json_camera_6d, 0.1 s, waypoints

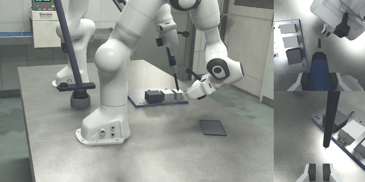R 234 9 1506, -80 37 48, 38 -32 87, 11. L 160 -181 1488, 24 94 23, 18 19 -97, 30. Camera 591, 3 -95 -32
{"right": {"position": [0.234, 0.009, 1.506], "rotation": [-0.469, -0.876, -0.112, 0.381, -0.315, 0.869], "gripper": 0.011}, "left": {"position": [0.160, -0.181, 1.488], "rotation": [0.953, -0.277, 0.126, 0.182, 0.186, -0.966], "gripper": 0.030}}

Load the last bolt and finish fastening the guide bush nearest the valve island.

{"right": {"position": [0.257, 0.012, 1.444], "rotation": [-0.752, -0.653, -0.092, 0.256, -0.418, 0.872], "gripper": 0.011}, "left": {"position": [0.131, -0.196, 1.529], "rotation": [0.955, -0.276, 0.111, 0.167, 0.189, -0.968], "gripper": 0.000}}
